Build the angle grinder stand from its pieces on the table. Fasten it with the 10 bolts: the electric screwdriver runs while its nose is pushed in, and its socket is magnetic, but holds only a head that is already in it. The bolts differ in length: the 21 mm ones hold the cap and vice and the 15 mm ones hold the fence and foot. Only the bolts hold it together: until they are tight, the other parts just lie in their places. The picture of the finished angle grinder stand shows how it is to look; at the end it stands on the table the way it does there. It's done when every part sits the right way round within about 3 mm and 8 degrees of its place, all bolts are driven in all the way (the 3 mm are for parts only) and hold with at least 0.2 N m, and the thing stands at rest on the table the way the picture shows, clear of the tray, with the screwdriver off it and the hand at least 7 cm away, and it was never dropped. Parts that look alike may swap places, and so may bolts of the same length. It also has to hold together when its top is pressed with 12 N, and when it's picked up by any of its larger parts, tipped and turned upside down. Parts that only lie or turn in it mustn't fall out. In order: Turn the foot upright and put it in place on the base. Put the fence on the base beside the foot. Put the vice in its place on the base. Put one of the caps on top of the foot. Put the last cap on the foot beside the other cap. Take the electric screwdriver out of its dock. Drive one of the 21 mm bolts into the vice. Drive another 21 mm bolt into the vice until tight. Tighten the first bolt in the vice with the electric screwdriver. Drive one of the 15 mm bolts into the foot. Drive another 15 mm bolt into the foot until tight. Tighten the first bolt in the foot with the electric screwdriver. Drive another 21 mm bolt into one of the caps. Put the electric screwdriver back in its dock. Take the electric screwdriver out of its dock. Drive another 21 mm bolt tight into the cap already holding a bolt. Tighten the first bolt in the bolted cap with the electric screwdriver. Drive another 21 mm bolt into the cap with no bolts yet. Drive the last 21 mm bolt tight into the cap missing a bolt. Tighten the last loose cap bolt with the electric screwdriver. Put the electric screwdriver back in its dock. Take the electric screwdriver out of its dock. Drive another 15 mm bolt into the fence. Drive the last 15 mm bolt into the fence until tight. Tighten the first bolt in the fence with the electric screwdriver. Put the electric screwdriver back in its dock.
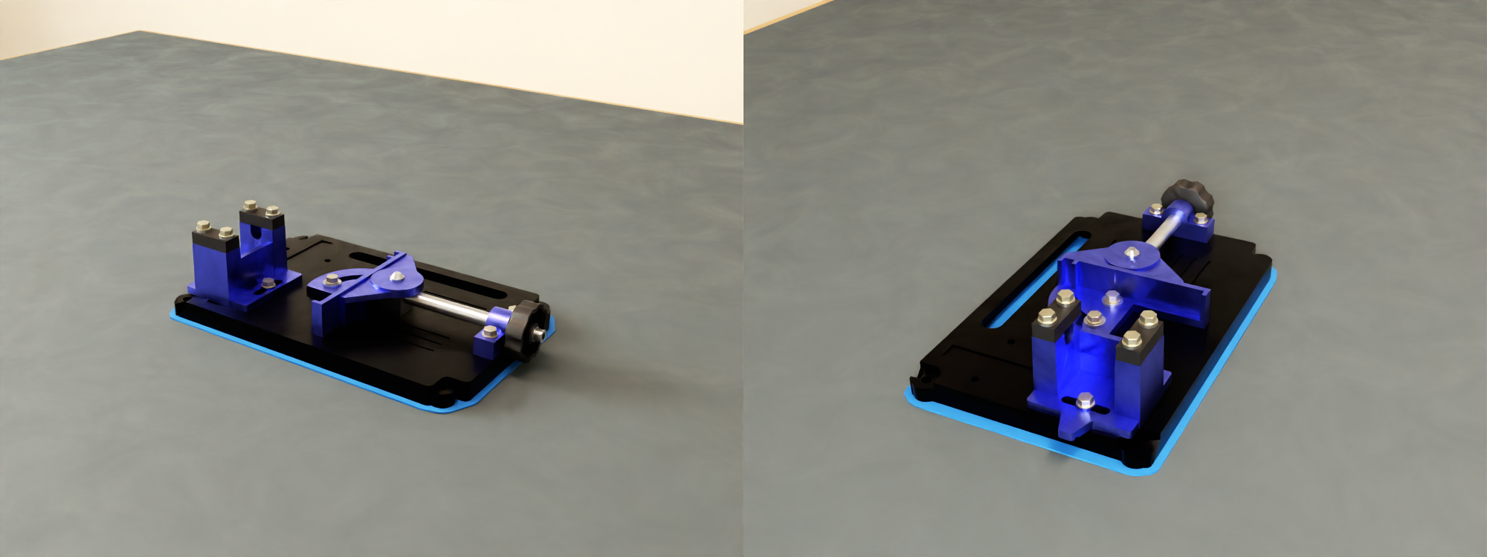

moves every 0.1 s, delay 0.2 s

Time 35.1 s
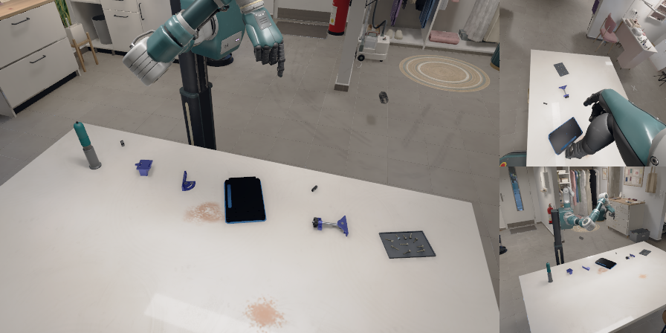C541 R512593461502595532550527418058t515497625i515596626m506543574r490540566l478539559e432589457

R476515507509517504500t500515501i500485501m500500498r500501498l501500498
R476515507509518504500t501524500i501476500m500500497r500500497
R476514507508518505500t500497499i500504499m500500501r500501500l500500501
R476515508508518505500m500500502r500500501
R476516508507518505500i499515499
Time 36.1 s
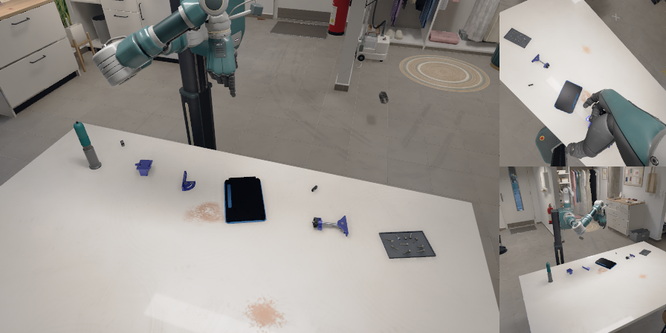C541 R488609468517584552489554417053t515500624i515593625m506543574r490540566l478539560e409593465

R477516508504518507500
R477516509504518507500
R477516509504518507500
R477516508504519507500
R478516508503519508500
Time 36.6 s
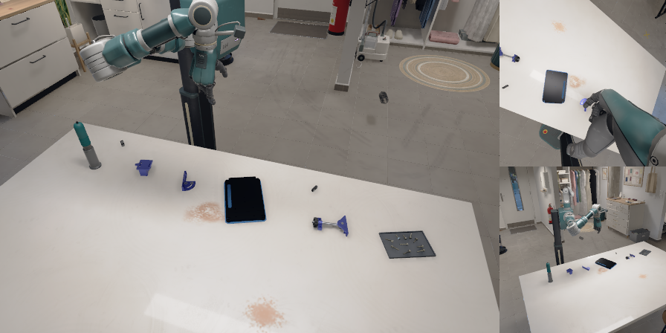C541 R476618471525581553458558430053t515500624i515593625m506543574r490540566l478539560e398593472

R478517508502518508500
R479518508502518508500e481492517
R479517508502518508500e482486519
R479517508501518508500e483480519
R479517508501518509500e486477519
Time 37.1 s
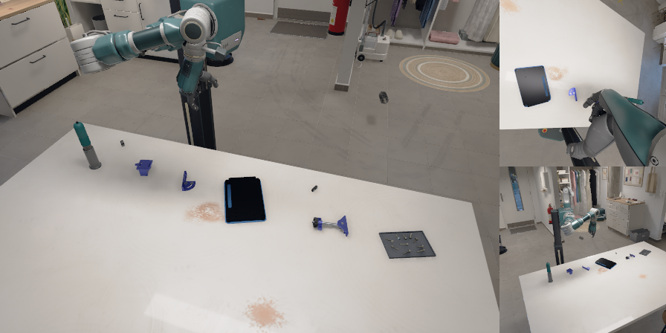C541 R465626474531583547431554452053t515500624i515593625m506543574r490540566l478539560e389589480

R481515507501518509500e488473518
R480516507500518510500e492472517
R481514507499518509500e494469516
R480516509499518509500e497467515
R481517510499517510500
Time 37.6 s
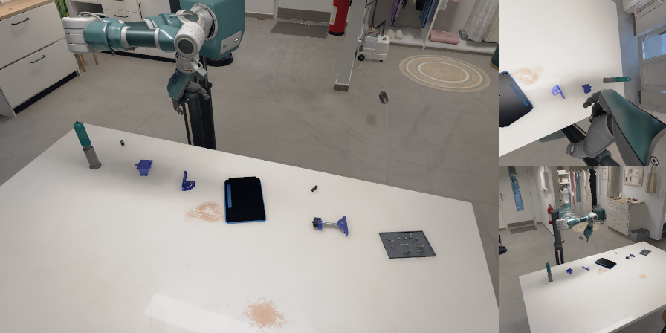C541 R455635477532587538412542477053t515500624i515593625m506543574r490540566l478539560e384576488

R482516509499517510500
R483516507499517510500
R483516506498517511500
R484516507497517511500
R484516507497517511500
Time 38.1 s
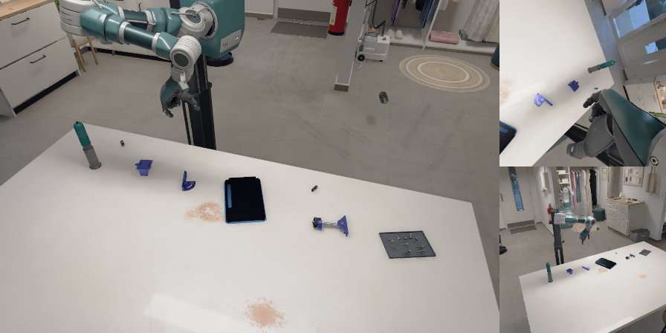C541 R445644480526593527404526505053t515500624i515593625m506543574r490540566l478539560e384569491

R484516508497517512500
R484516508497516512500
R485516507497516512500
R485516507496516512500
R484517507496515512500
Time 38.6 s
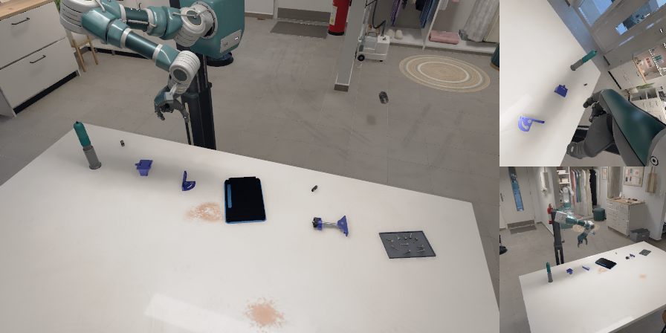C541 R436652483513598516406508533053t515500624i515593625m506543574r490540566l478539560e387567489

R485517507495515512500
R486517507495515513500
R486517507495515513500
R487518506495514513500
R487517506495514513500
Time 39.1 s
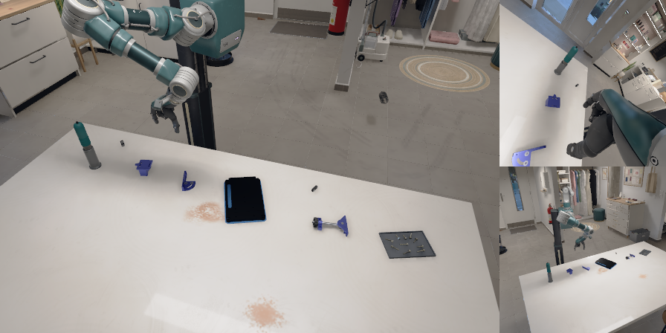C541 R428661486495600507418492557053t515500624i515593625m506543574r490540566l478539560e390568484

R487517506494514514500
R487517506494514514500
R487517506494513514500
R487517505493513514500
R488518505493513514500
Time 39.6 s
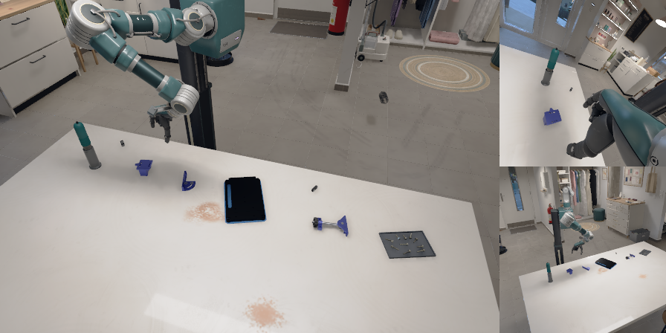C541 R420670488473596501438481576053t515500624i515593625m506543574r490540566l478539560e395575477

R490519505493512514500
R490519504493512514500
R490519504493512514500
R490519504493511515500
R492519505492511515500
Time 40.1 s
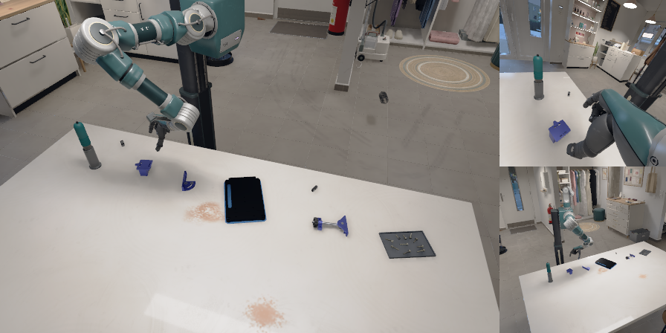C541 R413679490449586498461479590053t515500624i515593625m506543574r490540566l478539560e399584471

R492520505492511515500
R492520504492510515500
R492520503492510515500
R494520503492510515500
R496521503492509516500
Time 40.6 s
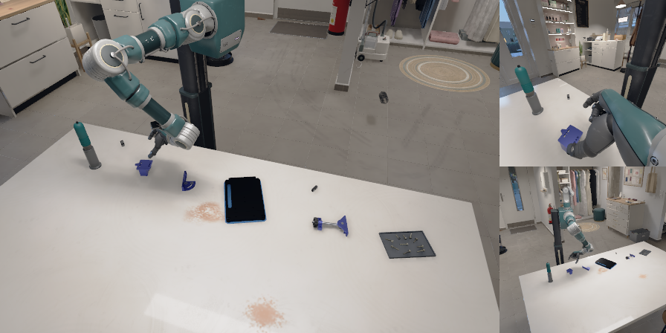C541 R407689492428570499484485598053t515500624i515593625m506543574r490540566l478539560e403597468

R497522503492509516500
R498522502492508514500
R499522501493506512500
R500520501495504508500
R500518501498502504500
